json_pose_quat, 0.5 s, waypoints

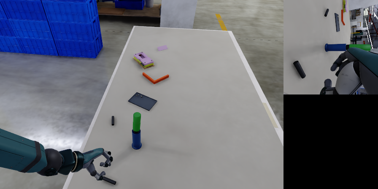R 450 -559 858, -15 -59 -79, 97 -25 0, 14, tips 17 27 107, 17 68 108, 6 43 74. Base. Camera 117 -732 1551, 74 10 -66, 13 -99 0
{"arm": {"position": [0.450, -0.559, 0.858], "rotation": [0.197, 0.748, 0.580, -0.256], "gripper": 0.014, "thumb": [0.017, 0.027, 0.107], "index": [0.017, 0.068, 0.108], "middle": [0.006, 0.043, 0.074]}, "base": [0.000, 0.000, 0.000]}

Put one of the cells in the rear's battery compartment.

{"arm": {"position": [0.452, -0.560, 0.762], "rotation": [0.199, 0.747, 0.580, -0.255], "index": [0.017, 0.067, 0.108]}}
